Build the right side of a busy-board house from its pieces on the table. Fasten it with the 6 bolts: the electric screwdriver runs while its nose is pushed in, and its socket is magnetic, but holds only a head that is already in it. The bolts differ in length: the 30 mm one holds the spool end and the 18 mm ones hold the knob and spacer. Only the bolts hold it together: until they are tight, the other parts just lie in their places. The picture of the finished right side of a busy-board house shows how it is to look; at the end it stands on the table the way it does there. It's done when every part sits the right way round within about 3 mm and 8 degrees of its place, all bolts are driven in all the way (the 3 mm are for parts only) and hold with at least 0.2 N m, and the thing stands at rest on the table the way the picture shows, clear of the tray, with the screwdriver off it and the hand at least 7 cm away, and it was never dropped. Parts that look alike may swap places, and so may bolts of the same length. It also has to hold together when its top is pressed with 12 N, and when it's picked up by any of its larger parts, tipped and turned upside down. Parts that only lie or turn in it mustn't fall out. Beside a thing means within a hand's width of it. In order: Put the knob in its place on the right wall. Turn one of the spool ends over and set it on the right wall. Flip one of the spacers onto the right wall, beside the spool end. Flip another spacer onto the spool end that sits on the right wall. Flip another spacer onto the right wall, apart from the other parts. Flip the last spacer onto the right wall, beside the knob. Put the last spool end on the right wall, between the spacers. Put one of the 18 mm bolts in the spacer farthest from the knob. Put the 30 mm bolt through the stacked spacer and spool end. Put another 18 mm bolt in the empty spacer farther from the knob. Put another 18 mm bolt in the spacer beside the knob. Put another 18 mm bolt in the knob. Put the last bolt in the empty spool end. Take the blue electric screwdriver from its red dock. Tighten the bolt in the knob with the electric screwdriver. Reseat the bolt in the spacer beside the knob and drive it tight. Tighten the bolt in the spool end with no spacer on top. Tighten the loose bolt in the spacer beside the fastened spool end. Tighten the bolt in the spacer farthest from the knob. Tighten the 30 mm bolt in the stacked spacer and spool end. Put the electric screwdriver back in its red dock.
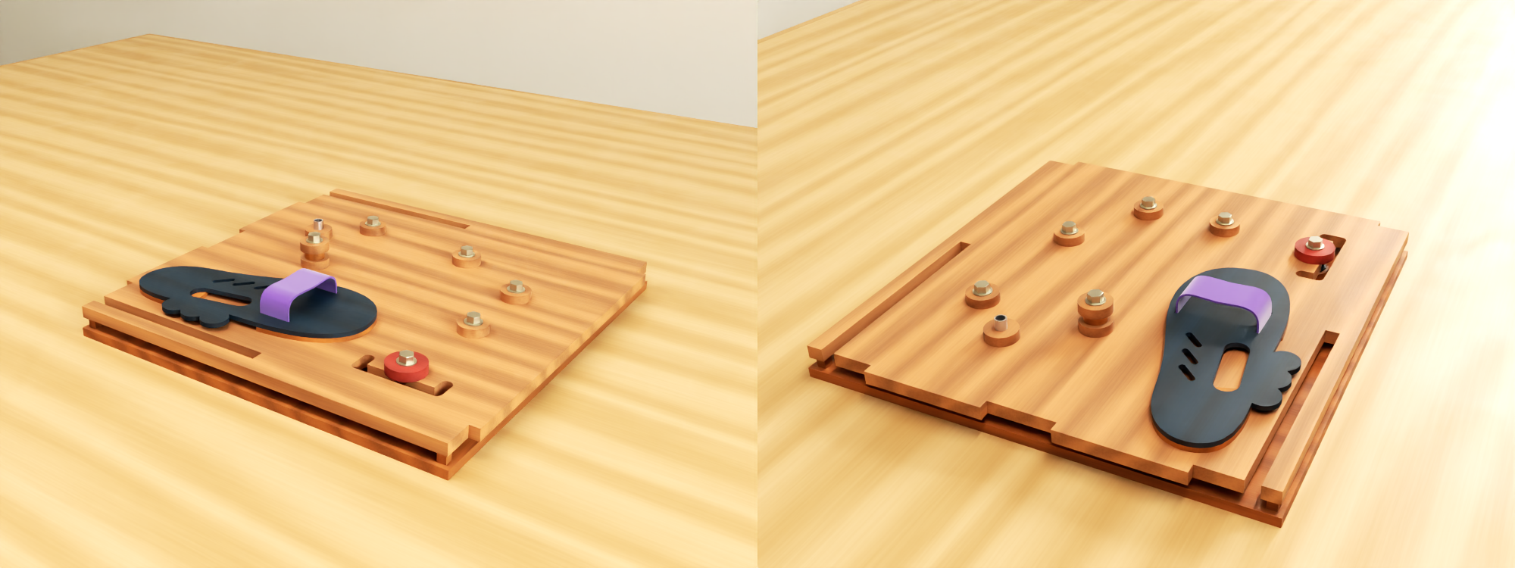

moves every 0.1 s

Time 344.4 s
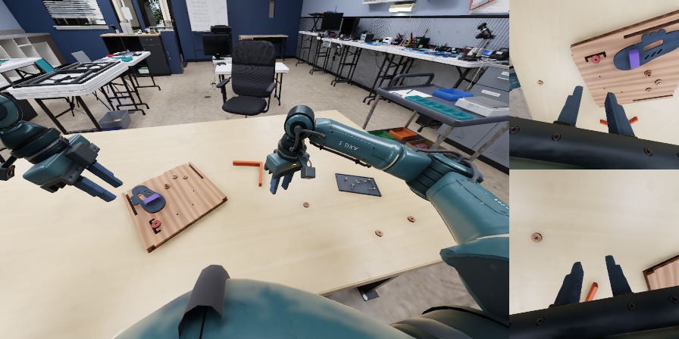C542 R516598337488599498414488451034e590561309 L415578320533594507482499598033e364537249 E488542

R469506486501483508500
R471506484501483507500
R474505482502483507500
R477504481503484508500
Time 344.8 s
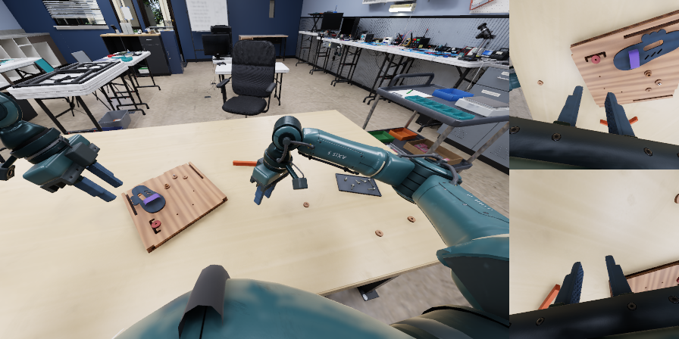C542 R502601329476597496434481428034e585564311 L415578320533594507482499598033e364537249 E488542

R478504480503484508500
R480504479503483508500
R481503477504483508500
R483503476504484508500
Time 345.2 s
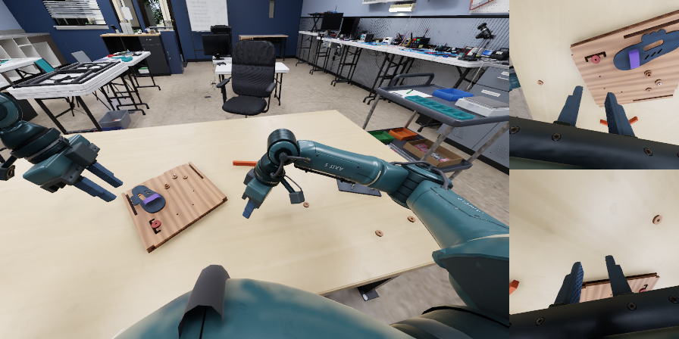C542 R494602321468594495453479414034e584568310 L415578320533594507482499598033e364537249 E488542

R483503475504484508500
R483503474505485508500
R483504472505484508500
R485504472506484508500
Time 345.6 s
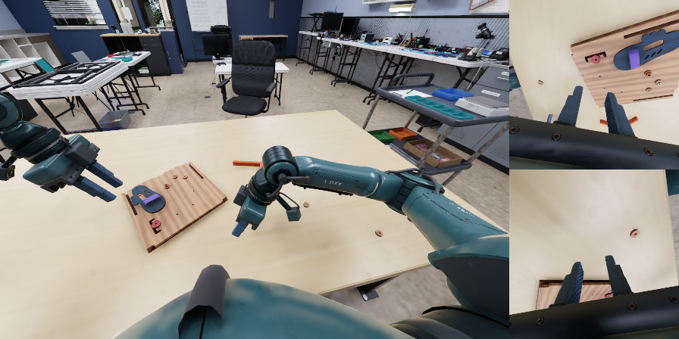C542 R485604308457590492481483403034e582572309 L415578320533594507482499598033e364537249 E488542

R484503471506485508500
R482503469506485508500
R480503467506485508500
R479504465507486508500
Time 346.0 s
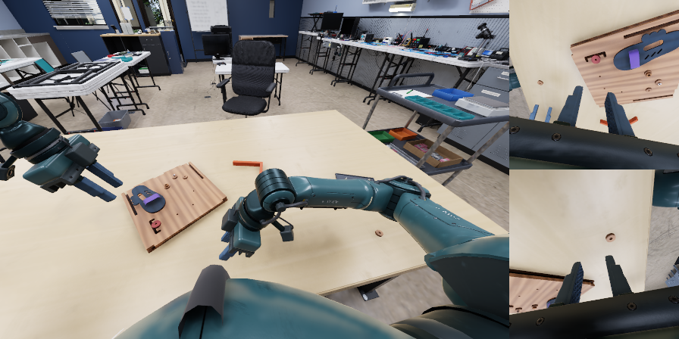C542 R477605295449585491505492400034e578576309 L415578320533594507482499598033e364537249 E488542

R480507465507487508500
R482510468505489507500e486506501
R488513478503493504500e491497505
R495514491e497492506
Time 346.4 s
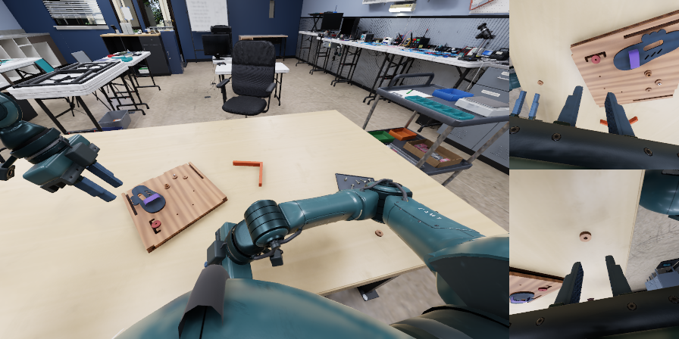C542 R470610283444582489519500402034e572579309 L415578320533594507482499598033e364537249 E488542

R499509498
R500503500
R500501500500500500500
hold
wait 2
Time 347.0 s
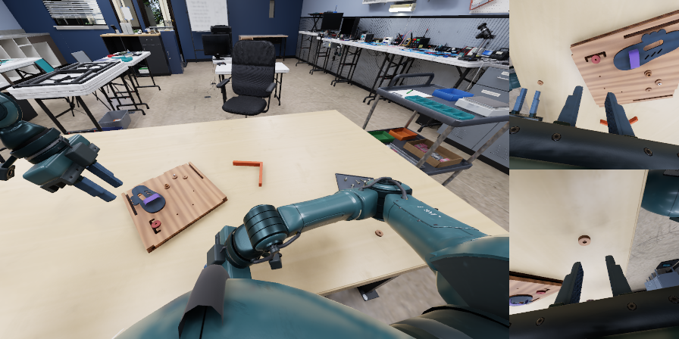C542 R470612283443582489519500402034e572578310 L415578320533594507482499598033e364537249 E488542

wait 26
R500503501e501497501
R499508503e501496502
R498513504e501496502
R498519504e501495503
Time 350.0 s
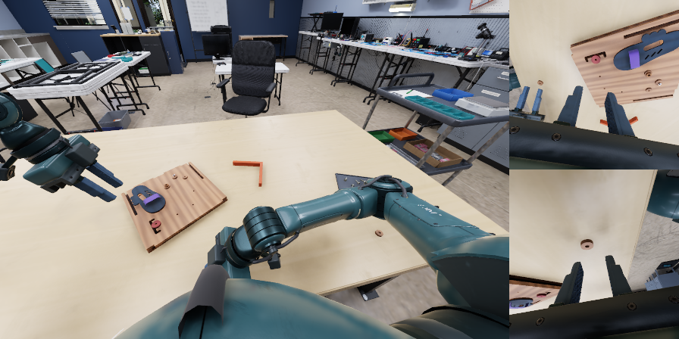C542 R469615284443582489519500402034e572577311 L415578320533594507482499598033e364537249 E488542

R498519503e500494503
R499514502e499495503
R499508500e499496503
R500504500e499495503
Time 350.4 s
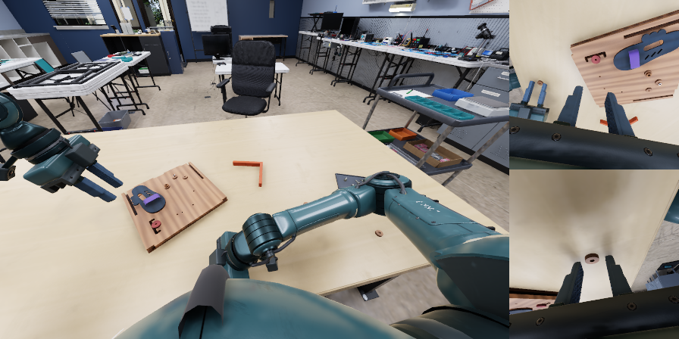C542 R469621285443582489519500402034e572575312 L415578320533594507482499598033e364537249 E488542

R500502500e499493504
Re499493504
hold
hold
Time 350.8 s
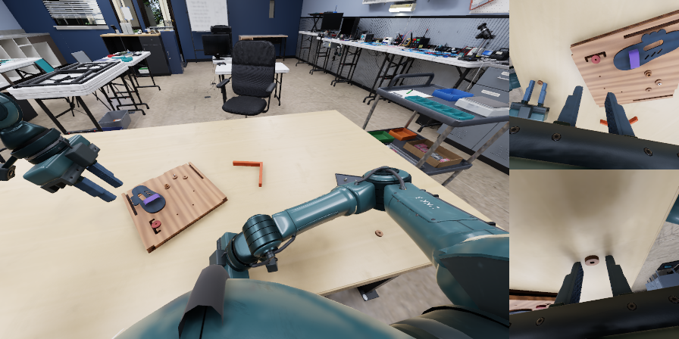C542 R469622285443582489519500402034e571573313 L415578320533594507482499598033e364537249 E488542

hold
R500500500500500500466
hold
hold
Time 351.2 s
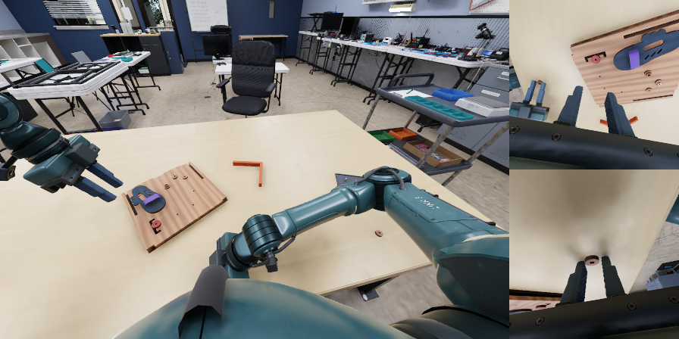C542 R469622285443582489519500402020e571573313 L415578320533594507482499598033e364537249 E488542

hold
hold
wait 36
R500494500e498491505 L504499500500501499500
R500485500e496479510 L509497500501503497500
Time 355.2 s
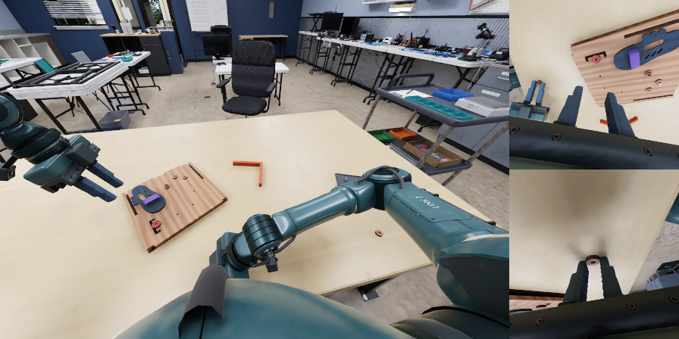C542 R469621285443582489519500402019e571571314 L415578320534594507482499598033e364537250 E488542

R499476502495505501500 L516495500503507495500
R497470504488512502500e507486503 L521494499504510492500
R496472508482518503500 L523493499504511490500
R496477511478520504500 L522493499505511489500
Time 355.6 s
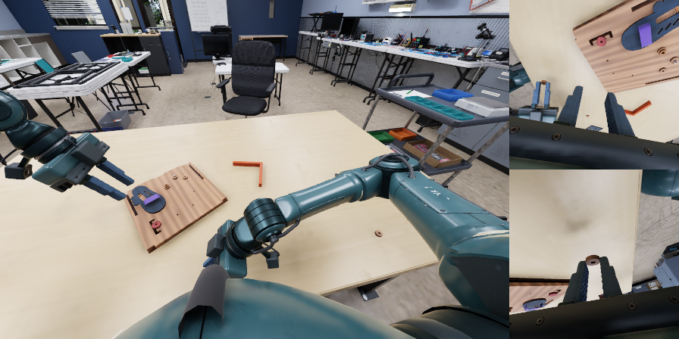C542 R468610287439578486503485401019e573565316 L424576320545589506495496600033e364539251 E488542

R497483513475521504500 L521494499506512489500
R498486515474521503500 L520494500507512489500
R498489515473521502500 L520495500507511489500
R498491514472520501500 L520495499507511489500
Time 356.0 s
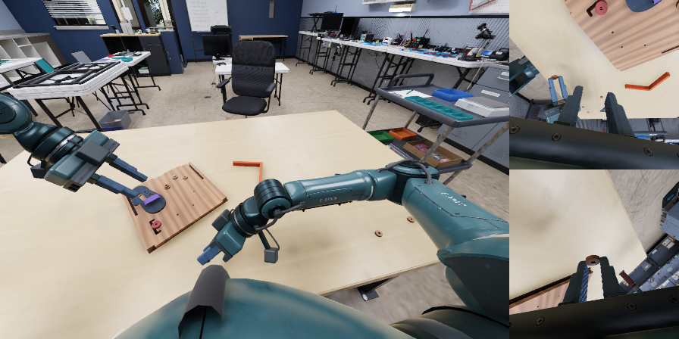C542 R467604293430568478475448418019e581568312 L433573319560580505511486598033e365541251 E488542

R498492513472518501500e510512491 L520495499508511489500
R498493514472517500500 L520495499508510488500
R497494513471516499500 L521496499508510489500
R497495513470516499500 L521496499509509489500
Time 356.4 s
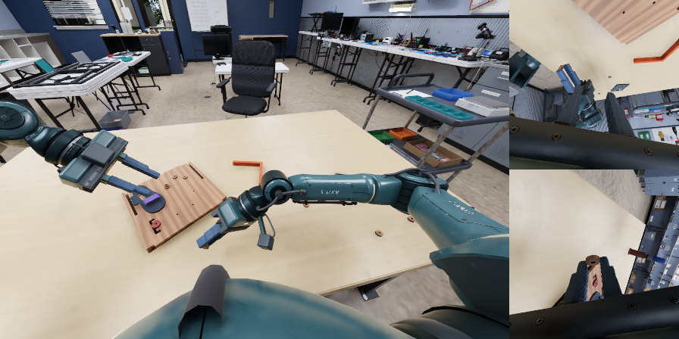C542 R466600299422556471459420457019e584572309 L442571318573568503523471593033e365544252 E488542

R498496513470515499500 L522499499508508490500
R498496512470514498500 L522502500507507491500
R498495512469512497500 L519505501505504494500
R497494513469511497500 L514507501502502497500
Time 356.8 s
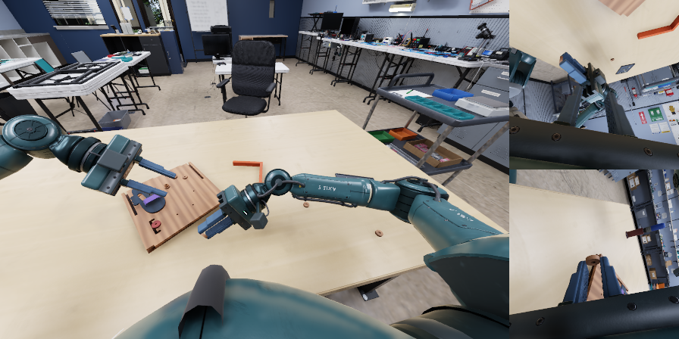C542 R466598303417544466453412500019e584576306 L450571318581558501527460587033e366548254 E488542

R497494513469510497500 L508506500
R498495513468509496500
R498494513468508496500
R498494513468507495500 L500500500
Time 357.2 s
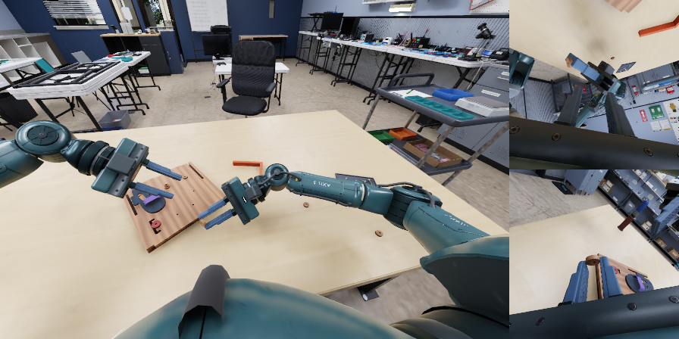C542 R465596310413528460453429553019e583580305 L453573318582557501527459587033e367549255 E488542

R498494513468505495500
R498494513467504495500e491502503
R498494514467503494500
R499494514468502493500
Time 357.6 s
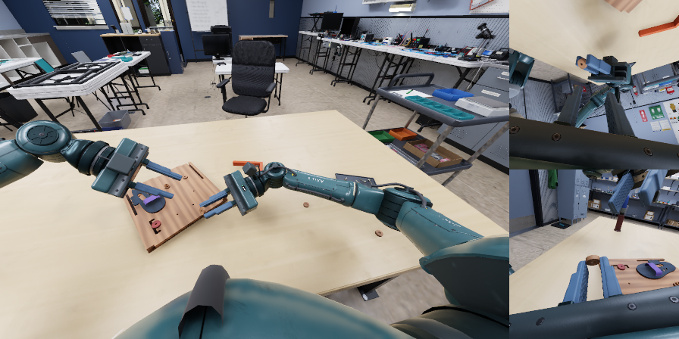C542 R464593316412513455454468583019e579581306 L453573318582557501527459587033e367549255 E488542

R500492514467501493500
R501491514467499493500
R503488511468498493500
R505486508467497493500
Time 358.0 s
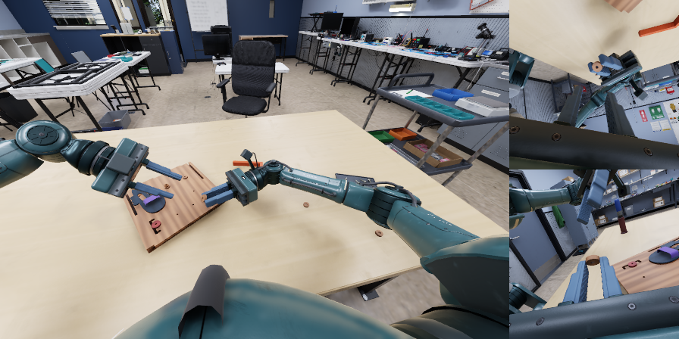C542 R465589321412498452452516586019e575581307 L453573318582557501527459587033e367549255 E488542

R504484501468496493500
R500482494468494492500
R494483489470493493500
R488487487473493494500e492500503
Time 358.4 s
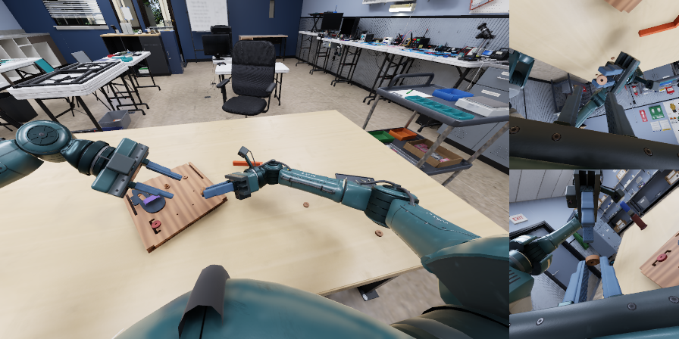C542 R465581320416482449450558564019e574581308 L453573318582557501527459587033e367549255 E488542

R486492488481495495500 Le499496499
R487494492492498498500
R491497494
R496500498500500500500
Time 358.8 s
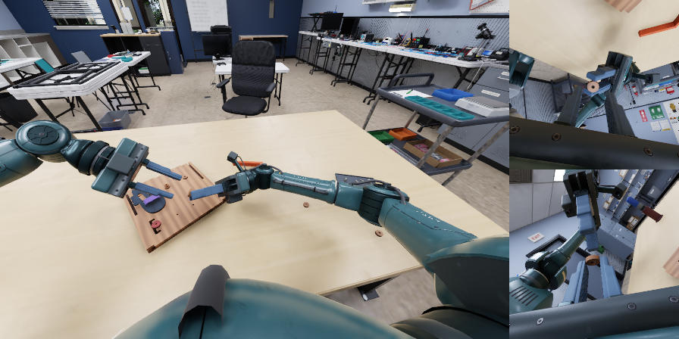C542 R460578316417476449449570550019e570581309 L453573318582557501527459587033e367548255 E488542

hold
hold
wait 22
L501501500
L506505500
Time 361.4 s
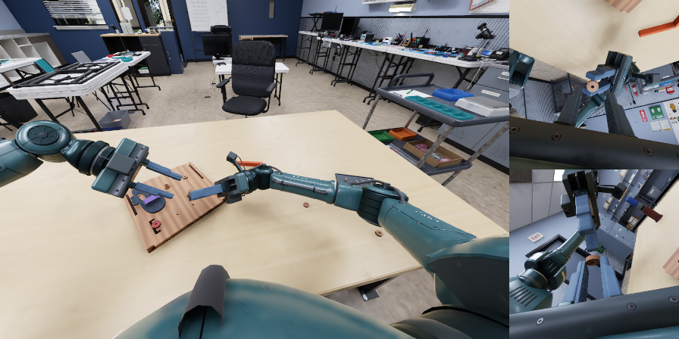C542 R459579316417476449449570550019e570581309 L453573318582557501527459587033e367548255 E488542

L512509499501499501500
L513510499
L511508500
L507506500
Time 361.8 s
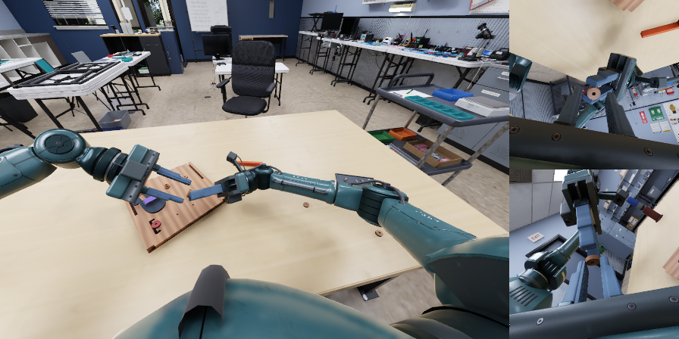C542 R459579316417476449449570550019e570581309 L458577318582558502527458587033e368550257 E488542

L504503500
hold
hold
L500500500500500500466
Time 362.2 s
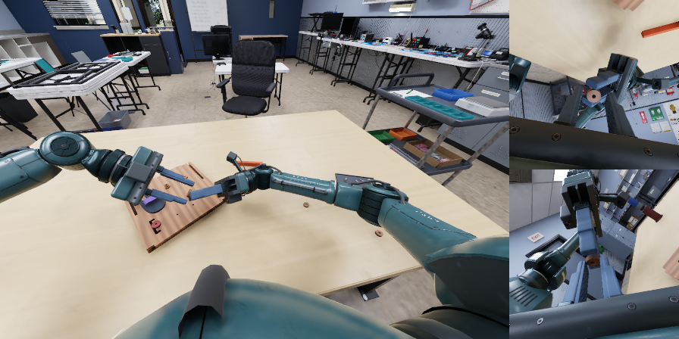C542 R459579316417476449449570550019e570581309 L459578318582558502527458587033e368550258 E488542

hold
hold
hold
hold
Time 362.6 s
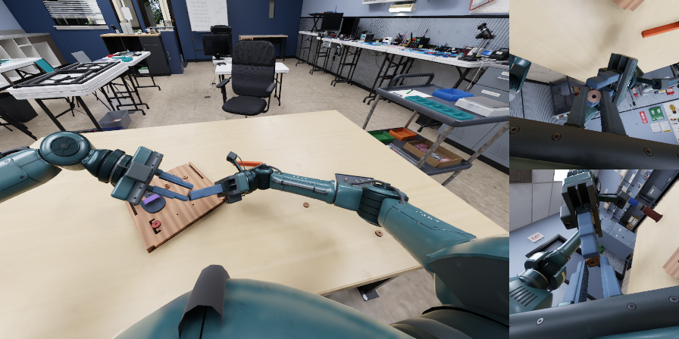C542 R459579316417476449449570550019e570581309 L459578318582558502527458587018e368550258 E488542

hold
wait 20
R500500500500500500515
hold
hold
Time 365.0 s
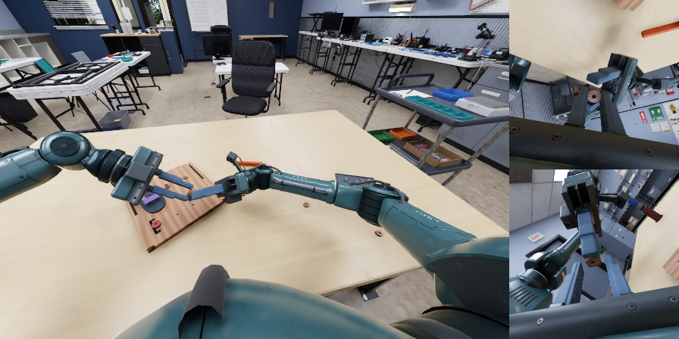C542 R459579316417476449449570550034e570581309 L459578318582558503527458587018e368550258 E488542

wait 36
R501500500
R506501503 L494497499
R514504509499500499500 L487493500
R526509514497497493500 L478496509500500503500
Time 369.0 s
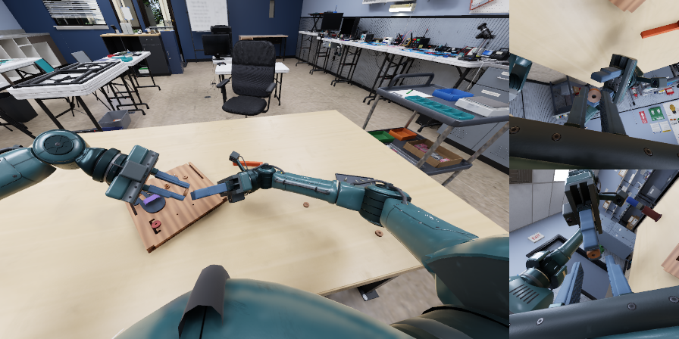C542 R462579318417477449450571550034e572581308 L456576318582558503527458587018e367550256 E488542

R538512517495493486500 L469504521500501508500
R542514516493490479500 L469512528500501512500
R541515513492489473500 L473517530500501516500
R537514510491490470500 L476519528501501518500
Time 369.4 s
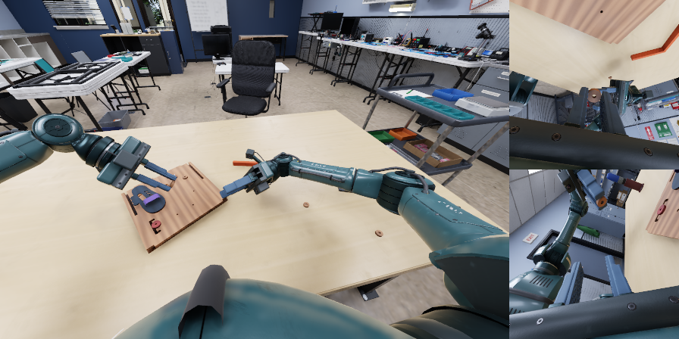C542 R477584323419491442464585538034e580571311 L445580327574568502533462586018e370548262 E488542

R536514509491491468500 L478519526501501518500
R534514507492493468500 L479518524501501518500e512489521
R533512506493495467500 L479518523500501519500
R532512506494496467500 L480517523500501518500
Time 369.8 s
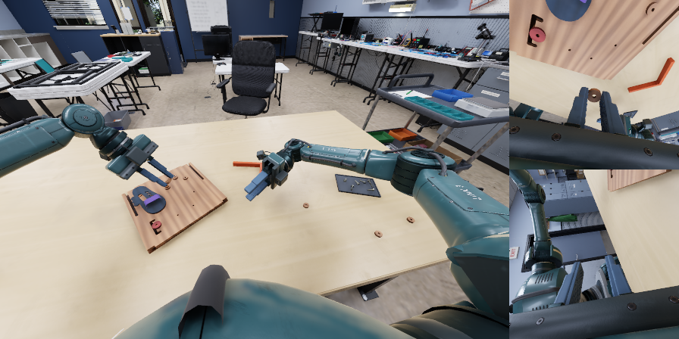C542 R494592327431522431510597521034e584560313 L435589340550587501545473585018e376545271 E488542

R532513507495498467500 L480517523500501518500
R532512507496500467500 L479516523501501518500
R532511507497502467500 L478516523501502518500
R533511507499503467500e501476503 L477520524500502518500
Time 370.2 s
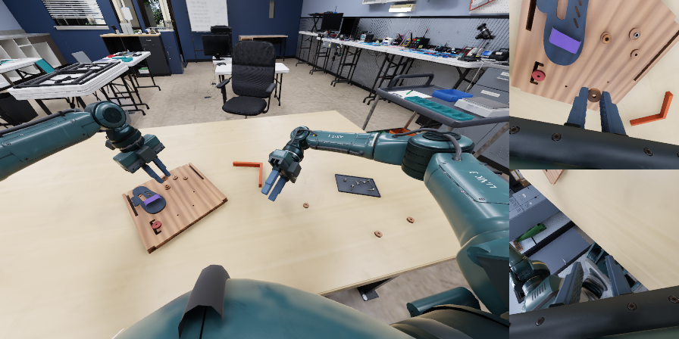C542 R509597330448547429556582513034e585550315 L426597350525597501553485584018e383543280 E488542

R534511508500505467500 L477523526500501517500e524498523
R535511507501506467500e502478500 L481526522500501515500
R536511507503507467500 L486527517500501512500
R539513508505509468500 L492526510500501508500
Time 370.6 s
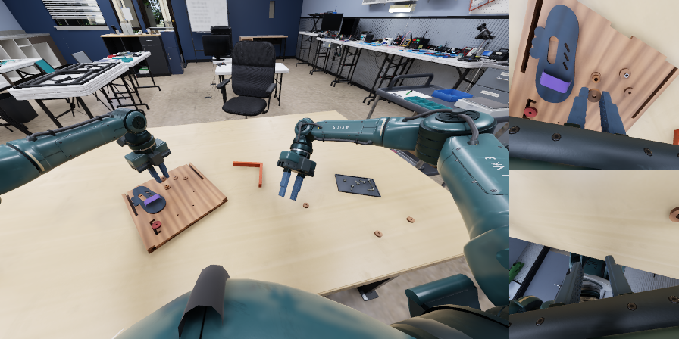C542 R524602332471568433590544506034e586540315 L418607360503600501556498583018e393545288 E488542

R541511510506510470500 L497517505e506503504
R541514509506509473500 L500510501
R537517508506508477500
R526517506505505486500
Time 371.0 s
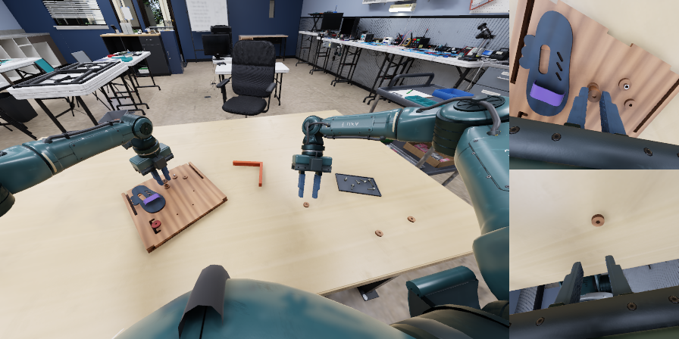C542 R542608336493581441600505494034e589535313 L417611361500600501557499582018e395545290 E488542

R512515504502502495500
R503509502
R500504500
hold
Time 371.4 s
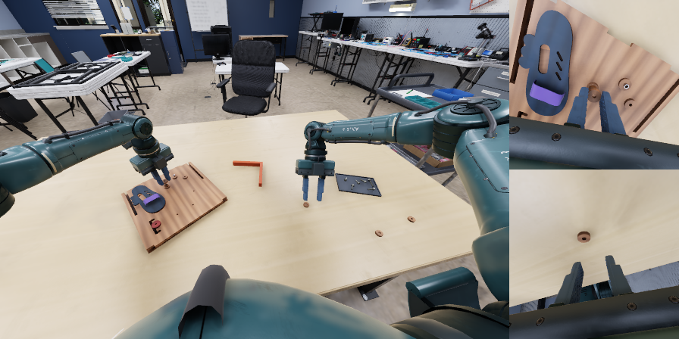C542 R545612337495582443600500492034e589536313 L417611361500600501557499582018e395545289 E488542

hold
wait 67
L500501500
L500504499
L500507498
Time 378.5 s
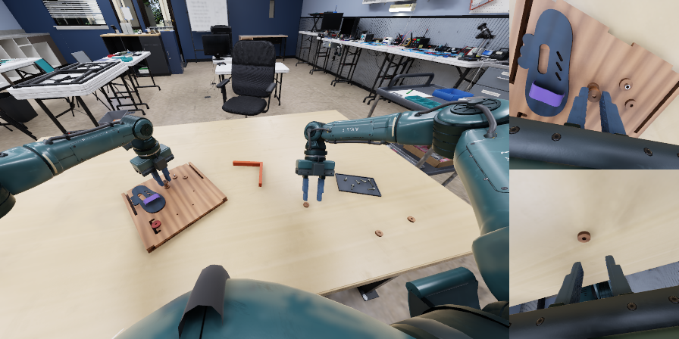C542 R545612337495582443600500493034e589536313 L417613361500600501557499582018e395546289 E488542

L499507499
L499505499
L500503499
hold
